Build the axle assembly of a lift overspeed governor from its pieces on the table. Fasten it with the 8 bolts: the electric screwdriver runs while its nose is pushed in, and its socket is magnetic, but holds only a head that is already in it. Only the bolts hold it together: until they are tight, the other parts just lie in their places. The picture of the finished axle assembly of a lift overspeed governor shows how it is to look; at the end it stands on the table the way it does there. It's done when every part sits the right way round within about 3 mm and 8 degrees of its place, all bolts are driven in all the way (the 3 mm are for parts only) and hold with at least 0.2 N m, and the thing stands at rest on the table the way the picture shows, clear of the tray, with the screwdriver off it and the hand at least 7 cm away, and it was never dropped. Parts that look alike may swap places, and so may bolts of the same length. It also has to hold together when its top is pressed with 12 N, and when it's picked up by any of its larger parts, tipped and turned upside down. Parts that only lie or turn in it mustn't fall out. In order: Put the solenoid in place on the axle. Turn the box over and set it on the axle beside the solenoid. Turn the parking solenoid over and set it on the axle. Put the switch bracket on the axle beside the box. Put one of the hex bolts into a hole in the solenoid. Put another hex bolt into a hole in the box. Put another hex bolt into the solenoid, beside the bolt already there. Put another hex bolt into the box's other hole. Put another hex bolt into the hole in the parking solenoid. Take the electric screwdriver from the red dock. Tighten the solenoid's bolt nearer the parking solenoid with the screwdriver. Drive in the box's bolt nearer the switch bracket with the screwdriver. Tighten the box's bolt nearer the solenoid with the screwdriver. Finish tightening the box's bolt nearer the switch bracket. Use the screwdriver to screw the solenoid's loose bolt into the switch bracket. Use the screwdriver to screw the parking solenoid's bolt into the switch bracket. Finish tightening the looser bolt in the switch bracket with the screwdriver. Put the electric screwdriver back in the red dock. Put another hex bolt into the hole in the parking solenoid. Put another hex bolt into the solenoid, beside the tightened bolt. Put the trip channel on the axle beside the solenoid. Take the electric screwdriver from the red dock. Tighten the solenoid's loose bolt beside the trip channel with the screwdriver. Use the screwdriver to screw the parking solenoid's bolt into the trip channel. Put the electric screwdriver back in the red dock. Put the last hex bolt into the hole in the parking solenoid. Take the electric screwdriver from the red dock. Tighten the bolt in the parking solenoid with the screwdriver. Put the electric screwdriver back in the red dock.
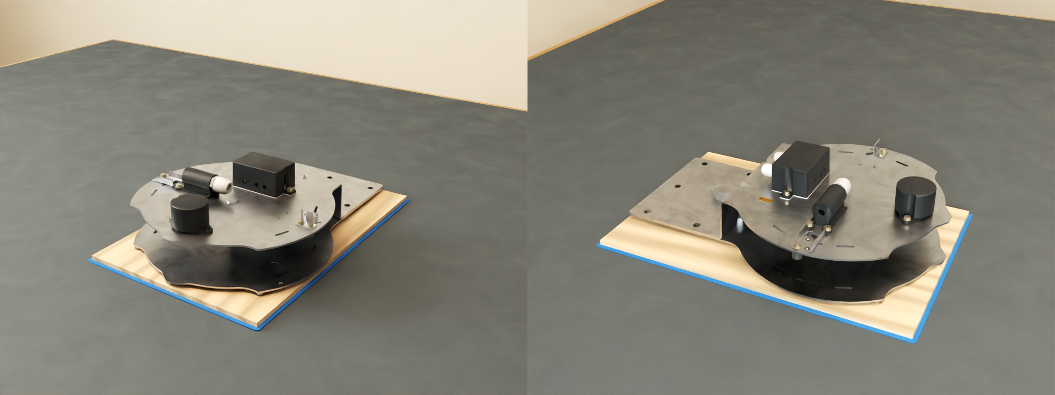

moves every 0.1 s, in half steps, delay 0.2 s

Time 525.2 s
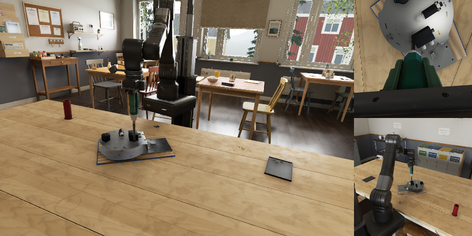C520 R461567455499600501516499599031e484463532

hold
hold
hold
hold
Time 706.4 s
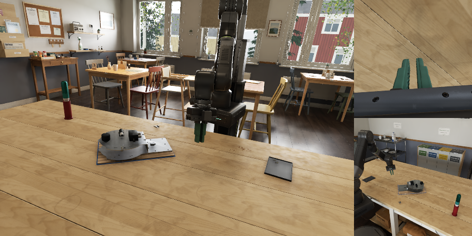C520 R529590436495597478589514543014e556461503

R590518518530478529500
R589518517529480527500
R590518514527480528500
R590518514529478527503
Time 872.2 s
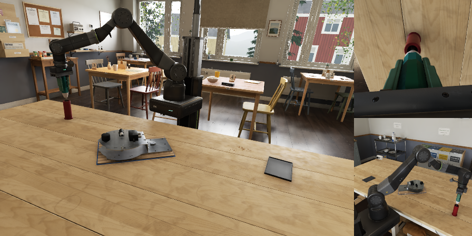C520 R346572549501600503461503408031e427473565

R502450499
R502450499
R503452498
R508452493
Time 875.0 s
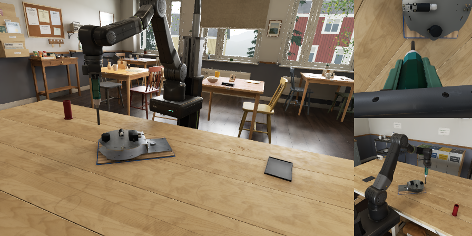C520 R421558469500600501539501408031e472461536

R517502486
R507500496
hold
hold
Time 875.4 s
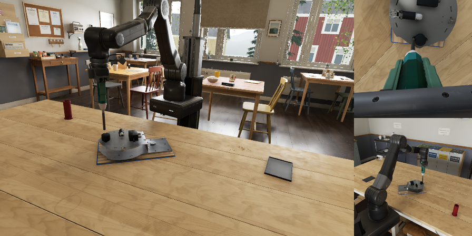C520 R428559461500600500547500412031e475463532

hold
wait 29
R502498503
R503504505
R503512505
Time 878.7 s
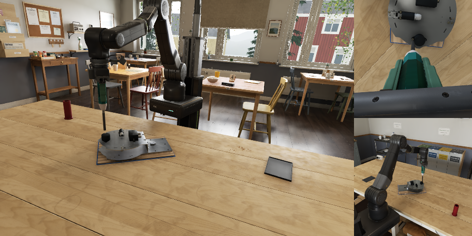C520 R428560460500600500546500411031e475464532

R503518505
R502520503
R501516502
R501512502
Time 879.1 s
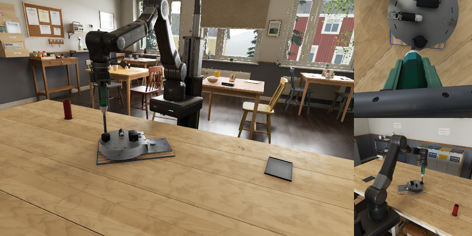C520 R429563461500600500546500411031e475464531

R501506502
R501504502
R501504502
R501504502
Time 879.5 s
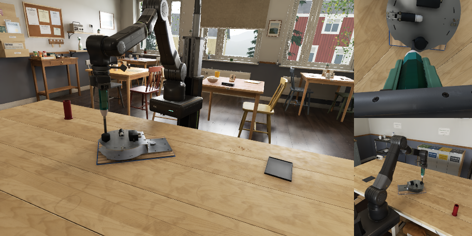C520 R429566461500600500547500411031e474465530

R501504502
R498504501
R499502503
hold
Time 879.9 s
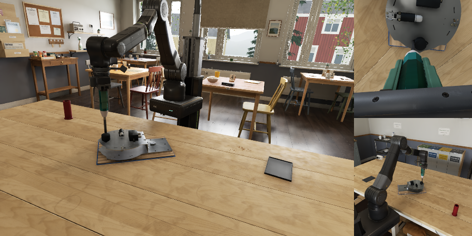C520 R429567461500600500547500411031e474465530

hold
R501500502
R501498502
hold
R499496503
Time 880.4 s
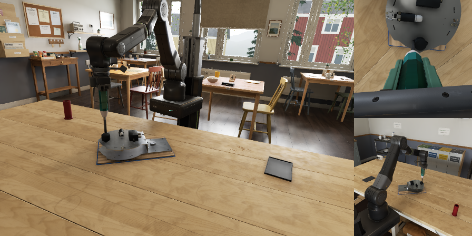C520 R429567461501600500546500411031e474466530

hold
hold
R501496502501500502500
hold
hold
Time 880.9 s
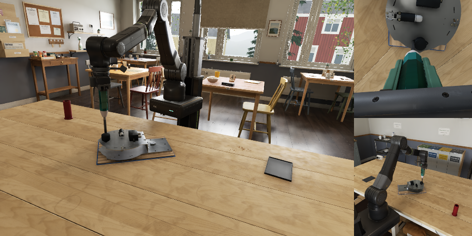C520 R429567461501600500546500411031e474466530

R499496503
hold
hold
hold
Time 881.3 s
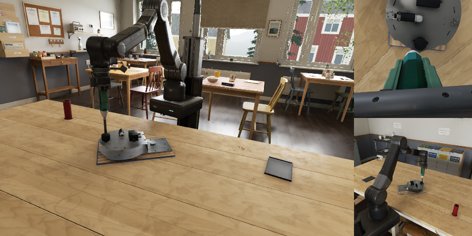C520 R429567461500600501547500411031e474466530

hold
hold
hold
hold
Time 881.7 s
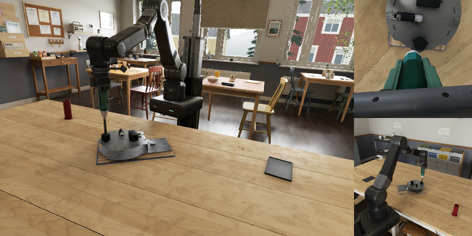C520 R429567461500600501546500411031e474466530

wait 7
R499498503
hold
R499500503
R499504503
R500506504
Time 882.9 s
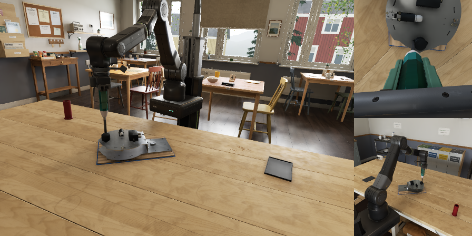C520 R429567461500600500546500411031e474466530

R502508503
hold
R499506503
R499506503
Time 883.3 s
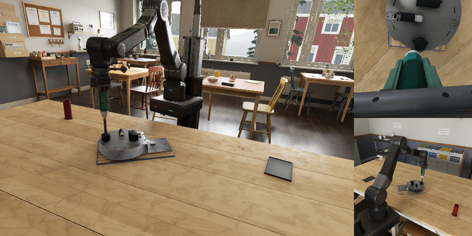C520 R429567461500600500546500411031e474466530

hold
hold
hold
hold
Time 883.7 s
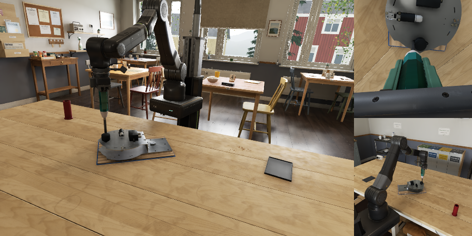C520 R429568461501600500546500411031e474466529

hold
R500506504
hold
hold
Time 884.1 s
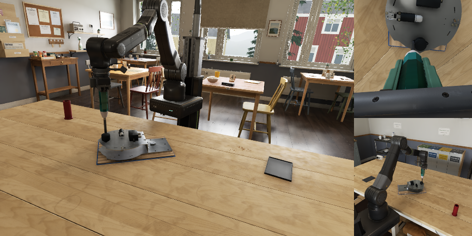C520 R429568461500600500547500411031e474466529

hold
hold
hold
hold
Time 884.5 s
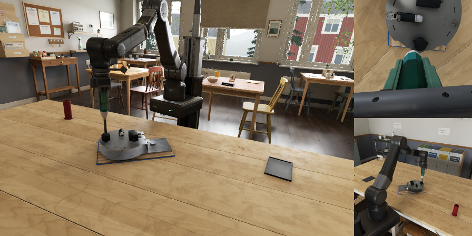C520 R429568461500600500547500411031e474466530

hold
R499506503
hold
hold
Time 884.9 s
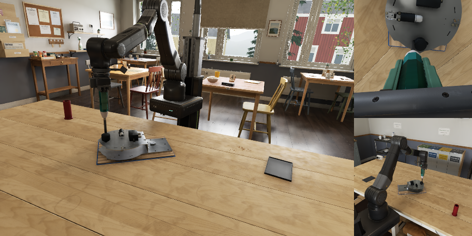C520 R429568461500600500547500411031e474466530

hold
hold
hold
hold
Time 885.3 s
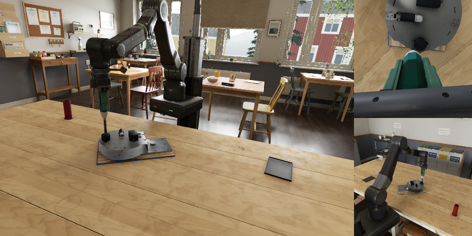C520 R429568461501600500547500411031e474466529

hold
hold
hold
hold
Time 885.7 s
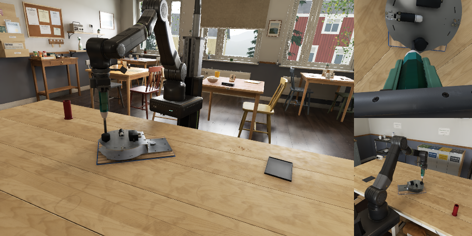C520 R429568461501600500547500411031e474466529

R500506504
hold
hold
hold
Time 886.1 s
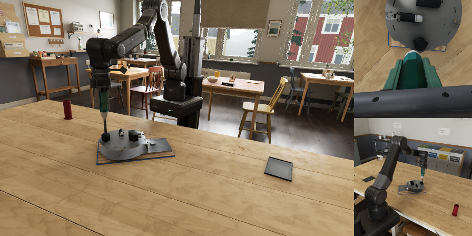C520 R429568461501600500547500411031e474466529

hold
hold
hold
hold
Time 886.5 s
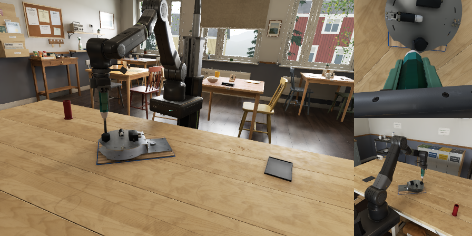C520 R429568461500600500547500411031e474466529

R499506503
hold
hold
hold
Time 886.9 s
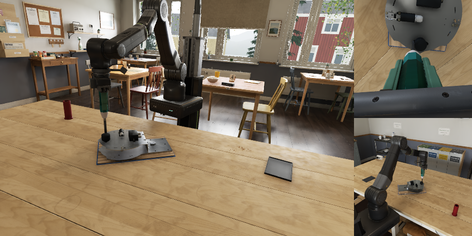C520 R429569461500600500547500412031e474466529

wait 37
R500502504
R500498504
R497492506
R492486511
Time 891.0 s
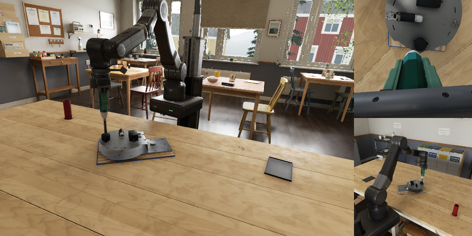C520 R429568461500600500547500411031e474466529

R481478524501502502500
R469470538504504503500
R457472551502508503500
R446478560501512502500
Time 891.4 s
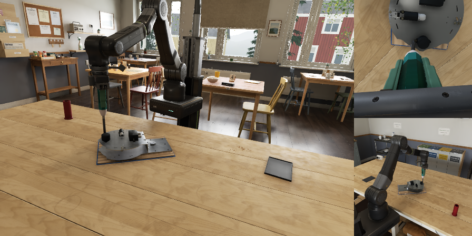C520 R426566464500600500546500411031e473465531

R436480570500512500500
R430482576500512500500
R427482579500514500500
R426480580500514500500
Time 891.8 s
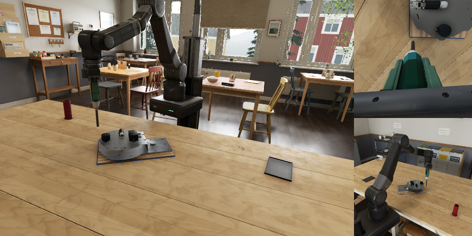C520 R414561477500600501538501408031e469461538

R427482579500512500500
R427484579500512500500
R429482578501512502500
R429482578501512502500
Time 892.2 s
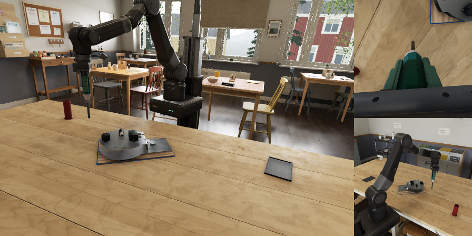C520 R398558494500600501529500404031e462458547

R429482578500514500500
R426482578500514500500
R426482578500512500500
R429484578501512502500
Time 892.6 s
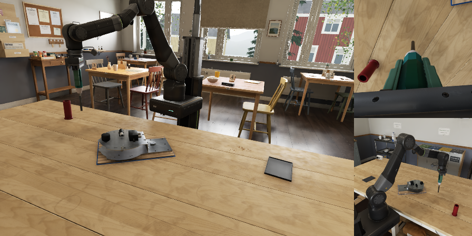C520 R382555511501600501519500402031e455458554

R429482578501512502500
R429482578502512499500
R429482578500514500500
R433482576501514502500
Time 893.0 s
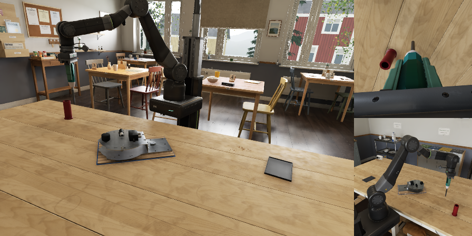C520 R366552528501600501511501401031e447460560

R440486570501512502500
R445492558500510500500
R458498544500508500500
R472500532
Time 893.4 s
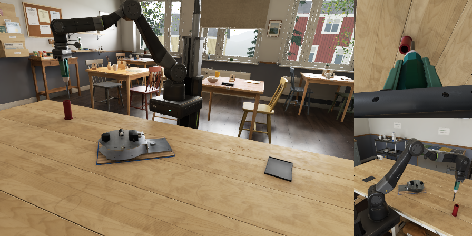C520 R352549543501600501501501400031e438463566

R486502519501502502500
R496502509
hold
hold
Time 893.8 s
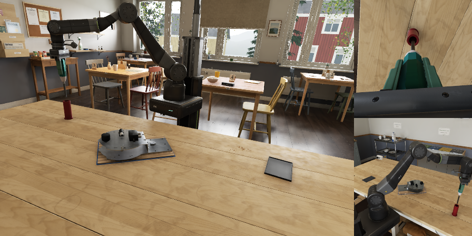C520 R346550549501600501498501400031e433467568

R503496501
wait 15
R503498501
R503502501
R503508501
R503520501
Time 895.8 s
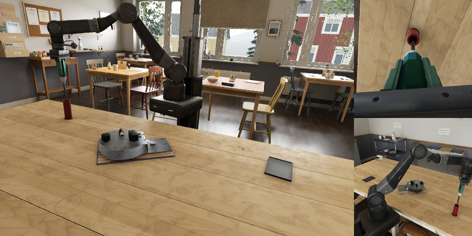C520 R345551549501600501498501400031e432467568

R504532500
R504546500
R504554500
R503562501
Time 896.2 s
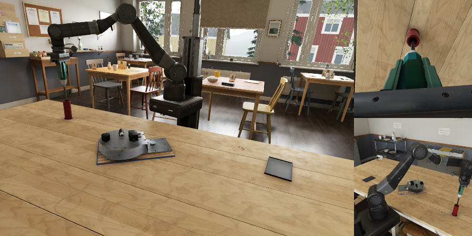C520 R346556549501600501498501400031e431468568

R503564501
R503560501
R503546501
R503532501
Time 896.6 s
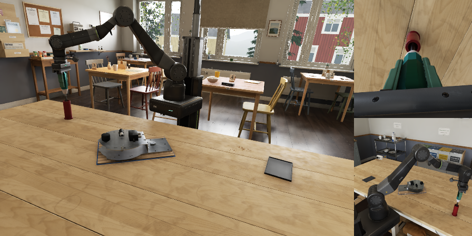C520 R346570549501600501498501400031e428472566

R503516501
R503506501
hold
R503496501
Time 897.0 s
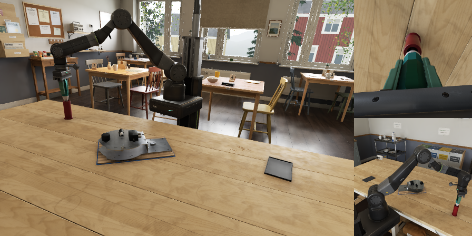C520 R346578549501600501498501400031e425475565

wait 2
R503498501
R503502501
R503504501
R503506501
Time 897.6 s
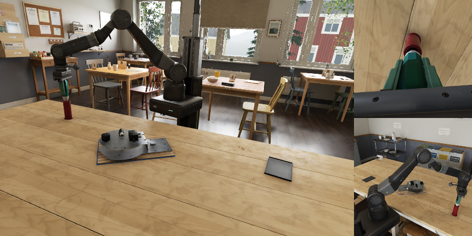C520 R346579549501600501498501400031e425475565

R503506501
R502506499
R502504499
hold
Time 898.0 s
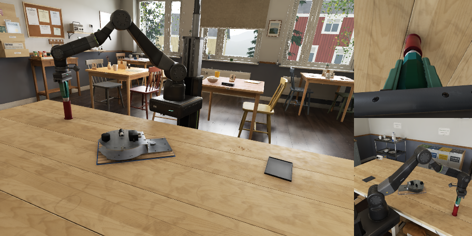C520 R346581549501600501498501400031e425476565

R500496500
hold
hold
hold
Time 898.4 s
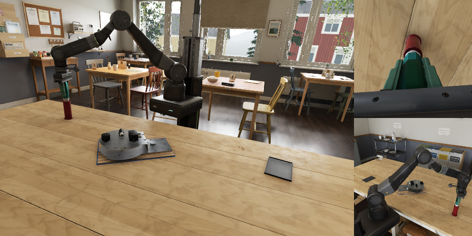C520 R346581549501600502498502400031e424477565

hold
hold
hold
R499498498498500501521
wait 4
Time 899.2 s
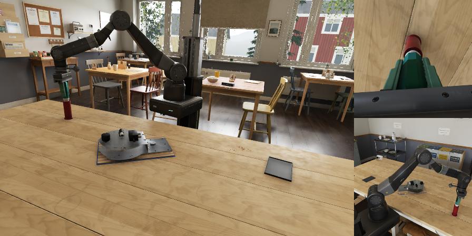C520 R346581549502600501498501400031e424477565

hold
hold
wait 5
R503494501
R503490501
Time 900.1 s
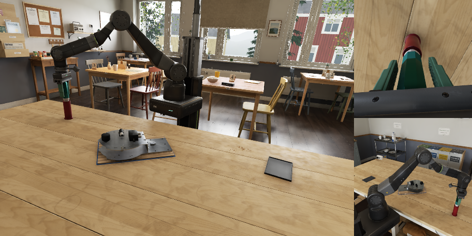C520 R346581549501600501498501400052e424477565

R503480501
R503470501
R503458501
R503450501
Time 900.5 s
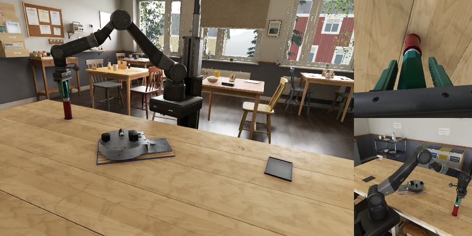C520 R346579549501600501498501400052e425476565

R503440501
R503432501
R503436501
R502442499
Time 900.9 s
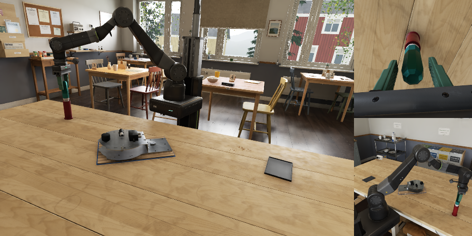C520 R346569549501600501498501400052e428472567

R502458499
R503470501
R503486501
R503494501
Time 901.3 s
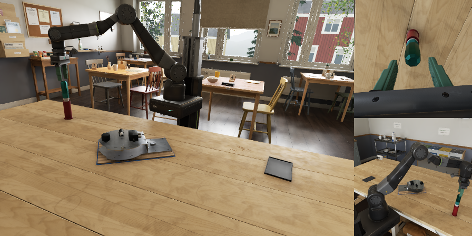C520 R345557549501600501498501400052e431469568

hold
hold
hold
hold
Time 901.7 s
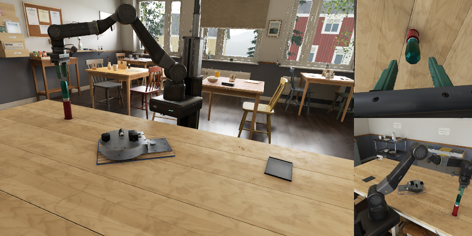C520 R346556549501600501498501400052e431468568

hold
hold
hold
hold
